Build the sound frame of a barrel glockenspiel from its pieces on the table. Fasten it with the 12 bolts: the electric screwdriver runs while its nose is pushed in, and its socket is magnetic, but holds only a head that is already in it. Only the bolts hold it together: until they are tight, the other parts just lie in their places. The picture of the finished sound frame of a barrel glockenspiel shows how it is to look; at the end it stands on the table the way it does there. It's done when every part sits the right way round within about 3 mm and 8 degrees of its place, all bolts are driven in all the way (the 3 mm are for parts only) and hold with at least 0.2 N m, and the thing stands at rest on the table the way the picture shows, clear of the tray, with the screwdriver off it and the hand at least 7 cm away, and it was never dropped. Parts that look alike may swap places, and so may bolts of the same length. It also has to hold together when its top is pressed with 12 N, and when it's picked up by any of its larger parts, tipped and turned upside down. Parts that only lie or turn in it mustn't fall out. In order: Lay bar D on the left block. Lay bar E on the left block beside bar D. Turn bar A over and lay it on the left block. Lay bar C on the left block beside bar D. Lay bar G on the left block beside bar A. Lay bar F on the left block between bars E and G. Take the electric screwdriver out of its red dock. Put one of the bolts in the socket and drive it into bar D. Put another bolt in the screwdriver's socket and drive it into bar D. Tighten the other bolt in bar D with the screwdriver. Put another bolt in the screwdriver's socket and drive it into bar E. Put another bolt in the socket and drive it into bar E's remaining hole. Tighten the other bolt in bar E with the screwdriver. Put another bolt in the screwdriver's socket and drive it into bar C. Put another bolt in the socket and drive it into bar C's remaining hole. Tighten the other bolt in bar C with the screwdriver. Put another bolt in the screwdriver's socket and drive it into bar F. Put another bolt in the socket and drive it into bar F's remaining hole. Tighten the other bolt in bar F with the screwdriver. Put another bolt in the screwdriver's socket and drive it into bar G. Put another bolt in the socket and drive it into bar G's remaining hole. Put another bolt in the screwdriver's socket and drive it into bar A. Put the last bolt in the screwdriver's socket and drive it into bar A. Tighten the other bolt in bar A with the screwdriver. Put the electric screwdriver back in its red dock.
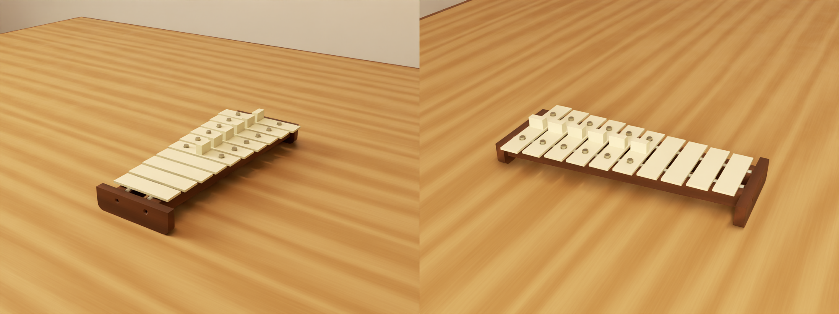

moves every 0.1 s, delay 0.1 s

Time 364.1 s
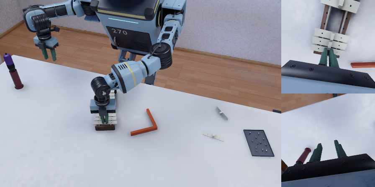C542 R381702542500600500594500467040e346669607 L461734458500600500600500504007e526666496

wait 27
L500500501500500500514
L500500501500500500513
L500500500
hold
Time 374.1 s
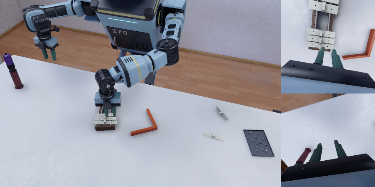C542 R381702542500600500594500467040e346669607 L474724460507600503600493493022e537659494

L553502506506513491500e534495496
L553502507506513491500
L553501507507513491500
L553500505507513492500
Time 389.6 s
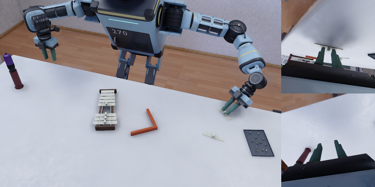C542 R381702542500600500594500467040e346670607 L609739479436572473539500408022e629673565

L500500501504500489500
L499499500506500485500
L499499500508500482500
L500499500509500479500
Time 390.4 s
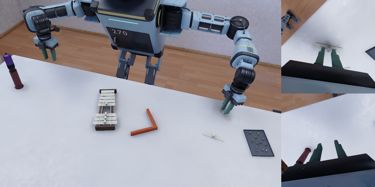C542 R381702542500600500594500467040e346670607 L609738479483598493539500408022e629664557

L500498500506500486500
L500498500504500490500
L500499500503500493500
L500499500502500496500
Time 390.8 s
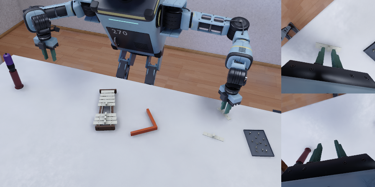C542 R381702542500600500594500467040e346670607 L609737480500600500539500408022e627662552

hold
L500500500
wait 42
L500501500
L500505500
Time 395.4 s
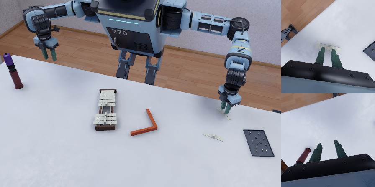C542 R381702542500600500594500467040e346670607 L609737479501600500539500408022e627662552

L501508500
L501509500500499501500
L501508500
hold
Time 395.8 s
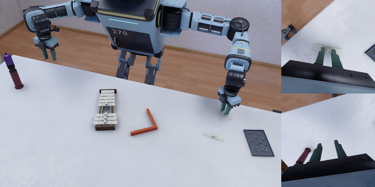C542 R381702542500600500594500467040e346670607 L609741479500600500540500408022e627662551

hold
L500500500500500500478
hold
hold
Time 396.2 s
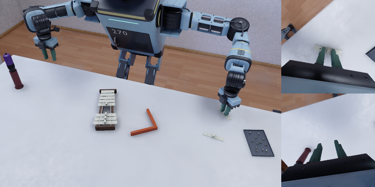C542 R381702542500600500594500467040e346670607 L610741479500600500540500408007e627662551

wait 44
L500499500
L500494500
L499487500
L499477500
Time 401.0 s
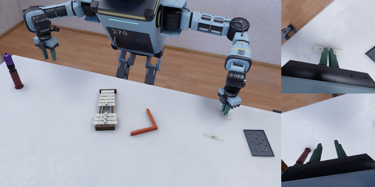C542 R381702542500600500594500467040e346670607 L610739479500600500540500408007e627662551

L495471500500499500500
L485473500500497500500
L473478501500494500500
L461488502500491500500
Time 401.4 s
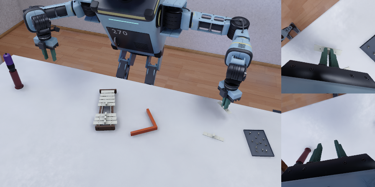C542 R381702542500600500594500467040e346670607 L605728480500600500543500410007e627662552

L452496502500489500500
L449499502500489500500
L449499502500489501500
L450499502501488501500
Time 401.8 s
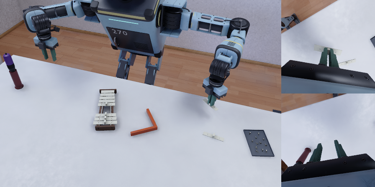C542 R381702542500600500594500467040e346670607 L584726480501600500557500418007e624660544

L450499502501488501500e486494472
L449499502500488500500
L449499502500488500500e480491468
Re500502499 L449499502500488500500
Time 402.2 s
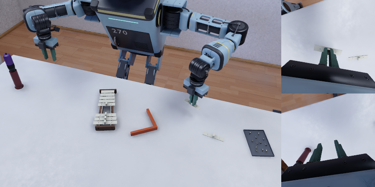C542 R381702542500600500594500467040e347669607 L562726481500600500571500430007e617658530

L449499501500488501500e473491467
Re500502499 L450500502500488501500
L448498501499488500500e466490467
L450500502500489500500
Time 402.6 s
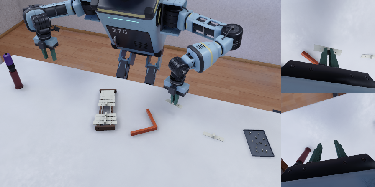C542 R381703542500600500594500467040e347670607 L539726481500600501583500444007e603655515

L449496500500488501500
L450501503501488500500e460496473
L449498502500488500500
L449497502500488501500
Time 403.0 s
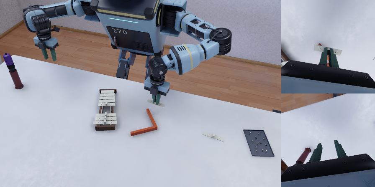C542 R381703542500600500594500467040e346671607 L517725482501600501592500460007e585653503

L449497502499488501500
L450501502500489500500e454498485
L449500502500489500500
L450500502500488501500
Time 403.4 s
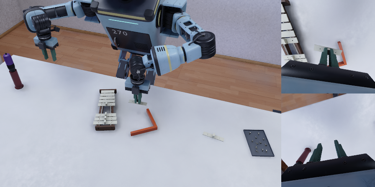C542 R381702542499600500594500467040e347669607 L494724482501600501597500477007e565652495

L451501503500488501500e453501494
L450498502499489501500
L451499502499489500500
L460503502500491500500
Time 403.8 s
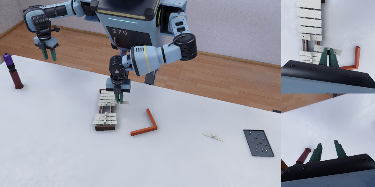C542 R381702542500600500594500467040e347670607 L471724483500600501600500495007e543653494

L470507501500493501500
L483513500
L493517499499499500500
L498516500e495505500
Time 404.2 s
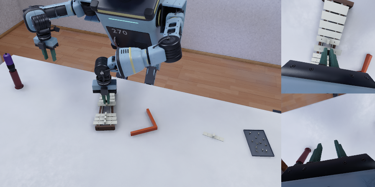C542 R381702542500600500594500467040e347670607 L460728483500600500600500504007e534657494

L499511500
L500505500
hold
hold
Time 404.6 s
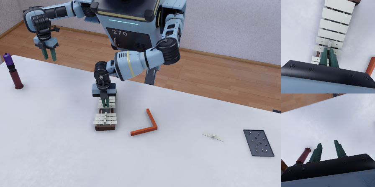C542 R381702542500600500594500467040e346671607 L460732483500600500600500504007e534658494

hold
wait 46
L499501500
L499503500
L500504500
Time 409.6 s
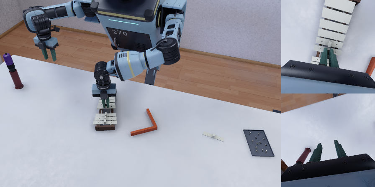C542 R381702542500600500594500467040e346671607 L460733483500600500600500504007e533659494

L500504500
hold
L500500500500500501500
hold
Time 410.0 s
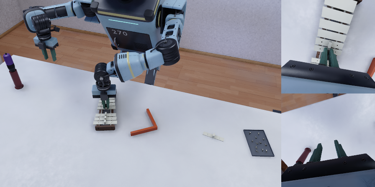C542 R381702542500600500594500467040e346671607 L460734483500600500600500504007e534659494

hold
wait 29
L500500500500500500514
L500500500500500500513
hold
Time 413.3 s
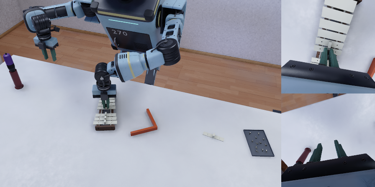C542 R381702542500600500594500467040e346671607 L460734483499600500600501504019e534659494

hold
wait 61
L500497500
L500492500
L501484499500500500505
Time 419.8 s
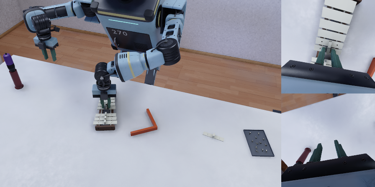C542 R381702542500600500594500467040e346671607 L460733483499600500600501504020e534658494

L504478499
L515479496500501500497
L530487490500503499500e529489498
L542495486501505500500
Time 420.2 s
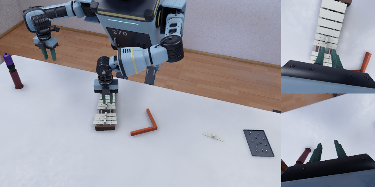C542 R381702542500600500594500467040e346670607 L467725481500600500600500502022e541654494

L547500485501505500500
L549504485500505499500e543499501
Re500501499 L547502484500505500500
L547501484500505500500
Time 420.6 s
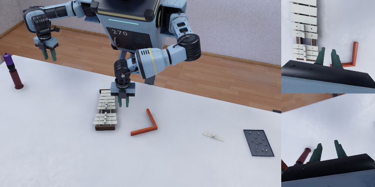C542 R381703542500600500594500467040e346671607 L488725474499600501600501494022e561653494

L547501483500505500500
L549505485500505499500
L548502484500505499500
L549502484500505499500
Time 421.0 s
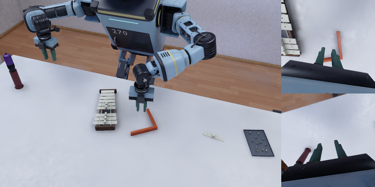C542 R381702542500600500594500467040e346670607 L509726467500600500599500486022e578654499

L548503484500505500500e532501514
L547503484500505500500
L548503483500505499500
L548503484500505499500
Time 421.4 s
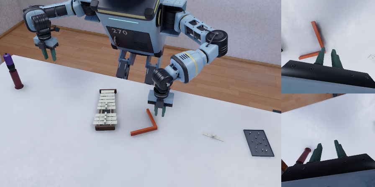C542 R381702542500600500594500467040e347670607 L531727461500600500598500478022e591655506

L549501484500505500500
L549501484500505500500e520500514
L548502484500504500500
L547502484500504500500
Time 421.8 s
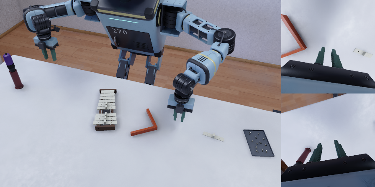C542 R381702542500600500594500467040e347669607 L553728454499600500596501471022e600656512

L548503485500505499500
L548502485499505499500
L549502484499505500500
L545502485500505500500
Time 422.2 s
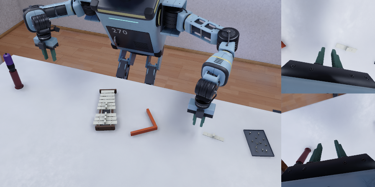C542 R381702542500600500594500467040e347669607 L574729447499600500593501464022e605658516

L540504487500504499500e501500500
L529509490500503499500
L517514494
L506515498500501500500
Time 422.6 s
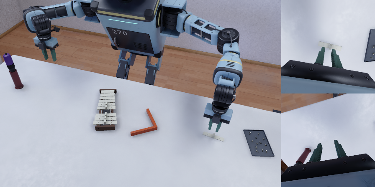C542 R381702542500600500594500467040e346670607 L588733443500600501591500459022e605659516

L502514499
L500509499
L499504500
hold
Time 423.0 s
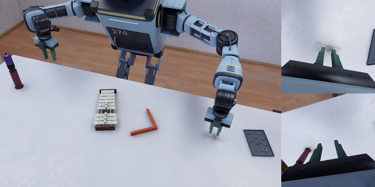C542 R381702542500600500594500467040e346670607 L588737443500600501591500459022e604661515

hold
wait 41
L500501500
L500505499
L501508499
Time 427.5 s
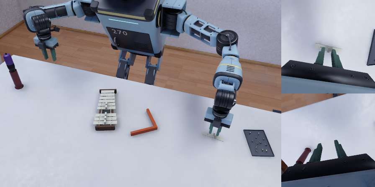C542 R381702542500600500594500467040e346670607 L588738443500600501591500459022e604661515

L501509499499501500500
L501508499
hold
L500501500
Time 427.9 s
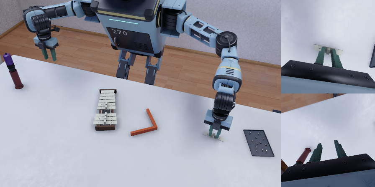C542 R381702542500600500594500467040e346670607 L588741442500600500591500458022e603663515

L500500500500500500478
hold
hold
hold
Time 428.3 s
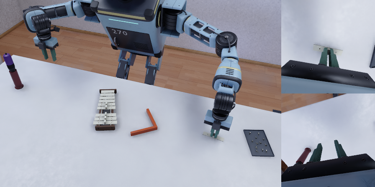C542 R381702542500600500594500467040e346670607 L588741442500600500591500458007e603663515

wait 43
L500496500
L500490500
L499481500
L497473500
L489471503501499500500
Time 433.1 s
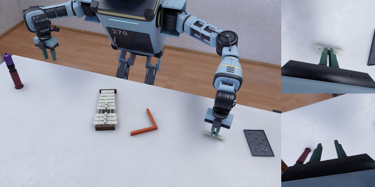C542 R381702542500600500594500467040e346670607 L588735442500600500591500458007e605660516

L480476506501498500500e501488501
L469484509500497500500
L459493512500496500500
L453498513500495500500
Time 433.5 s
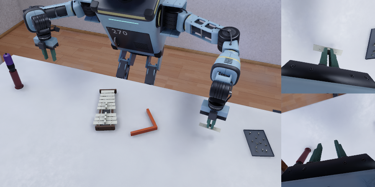C542 R381702542500600500594500467040e346670607 L577726445500600500592500461007e605657516

L452499513501495500500
L453499513501495500500e488495490
L454499513500495501500
L452498514500495501500
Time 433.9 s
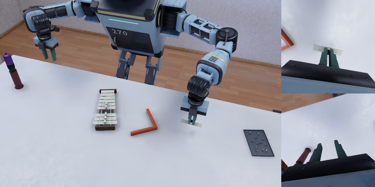C542 R381703542500600500594500467040e346671607 L556726451500600500595500469007e600656512

L452499513500495500500
L451499513500495500500e477496485
L452499514501495500500
L452499514500495500500
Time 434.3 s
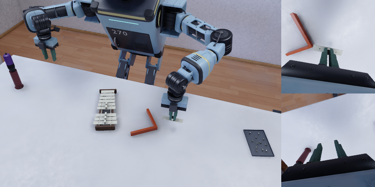C542 R381702542500600500594500467040e347670607 L535725456500600500597500476007e590654505

L454500514500495500500e474498486
Re500501499 L453497513500495501500
L453497513500495501500
L451497513500495501500
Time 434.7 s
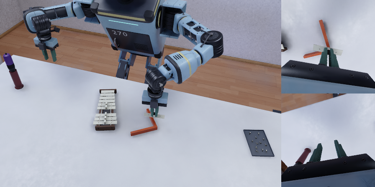C542 R381702542500600500594500467040e346670607 L514724462500600500599500484007e577652499

L453503515501495500500
L452499513500495500500
L453499513500495500500
L453499513500495500500
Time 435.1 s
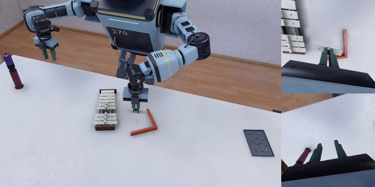C542 R381702542500600500594500467040e346670607 L492724468501600501600499492007e560653494

L452499513500495501500e458500497
L452498513500495501500
L454498513500496500500
L462503512500496500500
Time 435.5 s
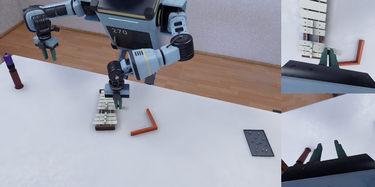C542 R381702542500600500594500467040e347669607 L471724473500600501600500500007e541654494

L470505509499497501500
L482512505499498501500e482504502
L491518502500499500500
L497516500
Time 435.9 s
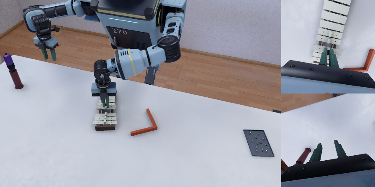C542 R381703542500600500594500467040e346670607 L460728477500600501600500504007e533657495

L500511500
L501507500
hold
hold
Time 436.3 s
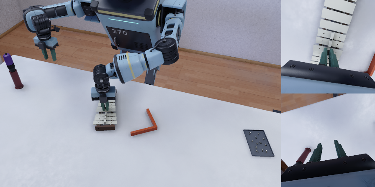C542 R381702542500600500594500467040e346670607 L460732477500600501600500504007e532659495

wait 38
L500501500
L500503500
L500505500499500500500
L501504500
